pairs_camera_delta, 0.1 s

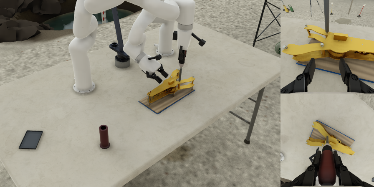R 220 -204 1542, 0 80 59, -33 56 -76, 31. L 123 -95 1702, 73 68 -11, -56 50 -66, 60. Camera 1020, 2 -80 -60

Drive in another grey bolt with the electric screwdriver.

R: position x=+1 y=+0 z=+0 grip=-31 | L: position x=+0 y=+0 z=+0
